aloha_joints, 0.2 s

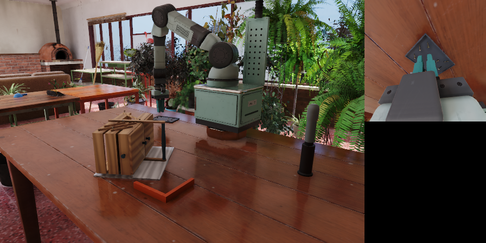R joints 72 54 -20 113 49 24 -22, 20 -458 814, 3 2 -100, -95 32 -2, 12. Camera 1039 683 1165, -70 -66 -27, -68 73 -1
[1.254, 0.938, -0.352, 1.970, 0.856, 0.424, -0.390, 0.13]

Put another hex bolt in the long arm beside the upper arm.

[1.283, 0.986, -0.320, 1.955, 0.876, 0.353, -0.425, 0.13]
